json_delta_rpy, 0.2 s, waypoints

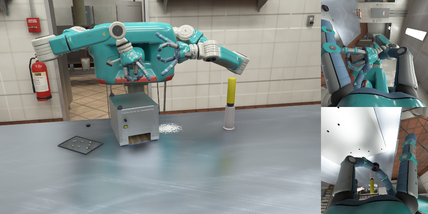R 376 4 977, 1 34 -94, -56 78 28, 12, tips 0 -12 110, 83 0 119, 0 13 111, -78 0 121. L 436 80 1092, 1 -100 0, 71 1 70, 28, tips 0 21 111, 96 0 109, 0 -20 111, -95 0 110. Base. Camera 1452 -34 1229, -94 11 -33, 13 99 -2

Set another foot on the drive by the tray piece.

{"right": {"position": {"x": -16.4, "y": 6.7, "z": -29.3}, "rotation": {"roll": -15.5, "pitch": -0.6, "yaw": 0.6}, "grip": 0.00, "thumb": {"thumb_x": 0.0, "thumb_y": 3.4, "thumb_z": -2.0}, "index": {"index_x": 2.8, "index_y": 0.0, "index_z": -2.3}, "middle": {"middle_x": 0.0, "middle_y": -5.3, "middle_z": -2.8}, "ring": {"ring_x": 0.3, "ring_y": 0.0, "ring_z": 0.1}}, "left": {"position": {"x": 0.1, "y": -0.4, "z": 0.1}, "rotation": {"roll": 0.2, "pitch": -0.4, "yaw": 0.0}, "thumb": {"thumb_x": 0.0, "thumb_y": 0.3, "thumb_z": 0.0}, "index": {"index_x": -0.1, "index_y": 0.0, "index_z": -0.2}, "middle": {"middle_x": 0.0, "middle_y": -0.5, "middle_z": 0.0}, "ring": {"ring_x": -2.6, "ring_y": 0.0, "ring_z": -2.6}}}
